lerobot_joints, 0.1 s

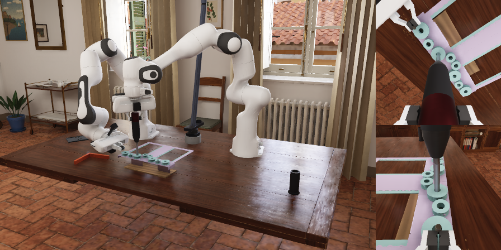R joints -34 35 40 135 82 53 20, 515 -144 103, 6 96 -28, 100 -7 0, 2. L joints 16 16 28 109 -9 57 -81, 519 -44 270, 0 1 -100, -79 62 0, 37. Camera 1797 916 669, -85 -45 -27, -46 89 -1
{"right_j1.pos": -33.9, "right_j2.pos": 34.8, "right_j3.pos": 40.0, "right_j4.pos": 134.5, "right_j5.pos": 82.1, "right_j6.pos": 53.1, "right_j7.pos": 19.9, "right_grip.pos": 2, "left_j1.pos": 15.8, "left_j2.pos": 16.1, "left_j3.pos": 27.5, "left_j4.pos": 108.9, "left_j5.pos": -9.0, "left_j6.pos": 57.2, "left_j7.pos": -80.6, "left_grip.pos": 47}

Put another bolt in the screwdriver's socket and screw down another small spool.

{"right_j1.pos": -33.4, "right_j2.pos": 36.1, "right_j3.pos": 39.6, "right_j4.pos": 134.0, "right_j5.pos": 82.2, "right_j6.pos": 52.4, "right_j7.pos": 19.1, "right_grip.pos": 0, "left_j1.pos": 15.7, "left_j2.pos": 16.1, "left_j3.pos": 27.6, "left_j4.pos": 109.4, "left_j5.pos": -8.8, "left_j6.pos": 56.4, "left_j7.pos": -80.8, "left_grip.pos": 34}
